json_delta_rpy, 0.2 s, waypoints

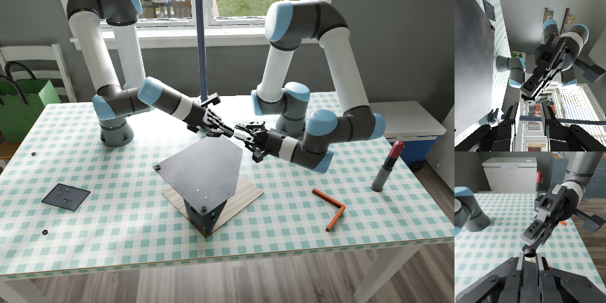R 408 63 1043, 0 81 -58, 100 0 0, 16. L 415 116 1036, -57 -82 0, 1 0 100, 32. Camera 1165 -8 1638, -74 7 -67, 9 100 1

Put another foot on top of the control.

{"right": {"position": {"x": -0.9, "y": -15.9, "z": -0.8}, "rotation": {"roll": -1.3, "pitch": 0.6, "yaw": 0.0}, "grip": 0.11}, "left": {"position": {"x": 0.6, "y": 14.0, "z": 0.0}}}
